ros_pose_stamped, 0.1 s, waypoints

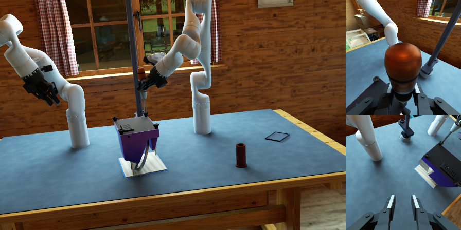R 420 -342 331, -34 35 -88, 54 84 12, 33. L 301 34 326, -59 -59 -56, -70 71 -1, 35. Camera 1786 22 599, -96 8 -27, 11 99 -8
right_pose: {position: {x: 0.4201, y: -0.3418, z: 0.3313}, orientation: {x: -0.258, y: -0.933, z: -0.126, w: 0.216}}
right_gripper: {position: 0.0333}
left_pose: {position: {x: 0.3008, y: 0.0342, z: 0.3263}, orientation: {x: 0.332, y: -0.817, z: 0.182, w: 0.434}}
left_gripper: {position: 0.0349}

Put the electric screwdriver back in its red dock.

right_pose: {position: {x: 0.4202, y: -0.3421, z: 0.3309}, orientation: {x: -0.259, y: -0.933, z: -0.126, w: 0.218}}
left_pose: {position: {x: 0.3008, y: 0.0342, z: 0.3283}, orientation: {x: 0.329, y: -0.819, z: 0.177, w: 0.436}}
left_gripper: {position: 0.0014}
